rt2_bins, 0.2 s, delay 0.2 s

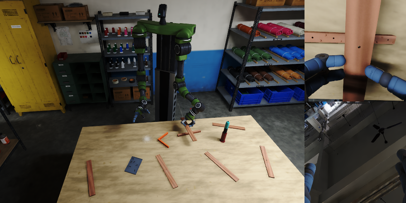R 615 72 1038, 72 61 32, -69 59 43, 126, tips 0 -75 146, 12 74 147, -12 74 147. L 352 415 839, 8 -11 -99, 62 -77 14, 27, tips 0 22 127, 12 -22 130, -12 -21 130. Base. Camera 1617 686 2000, -73 -37 -57, -44 90 -1

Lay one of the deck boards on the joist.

0 128 128 128 128 128 128 0 128 128 128 128 128 128 128 128 128 128 128 128 128 128 128 231 128 128 128 128 128 128 128 128 128 125 131 129
